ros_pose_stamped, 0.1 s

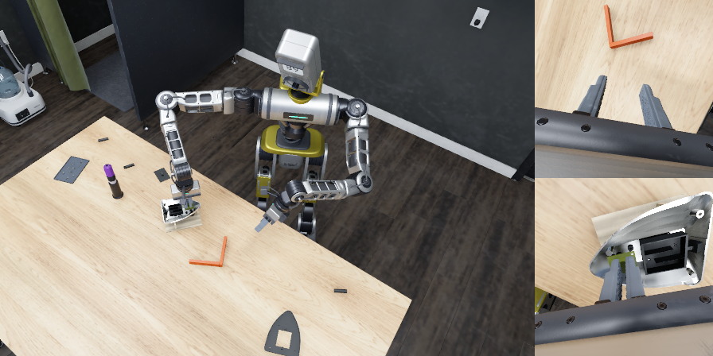R 350 -413 844, 0 0 -100, 37 -93 0, 7. L 492 -97 966, 18 -52 -84, -87 31 -38, 47. Base. Camera 1323 -62 2222, -64 -2 -76, -9 99 5
right_pose: {position: {x: 0.3499, y: -0.4133, z: 0.8435}, orientation: {x: -0.982, y: -0.187, z: 0.001, w: 0.002}}
right_gripper: {position: 0.0073}
left_pose: {position: {x: 0.4920, y: -0.0972, z: 0.9658}, orientation: {x: 0.516, y: -0.808, z: 0.276, w: 0.068}}
left_gripper: {position: 0.0467}
base: {forward: 0.0000, left: 0.0000, turn_left: 0.000}

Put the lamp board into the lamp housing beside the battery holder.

right_pose: {position: {x: 0.3493, y: -0.4131, z: 0.8311}, orientation: {x: -0.982, y: -0.188, z: 0.000, w: 0.001}}
right_gripper: {position: 0.0076}
left_pose: {position: {x: 0.4920, y: -0.0968, z: 0.9648}, orientation: {x: 0.517, y: -0.808, z: 0.276, w: 0.068}}
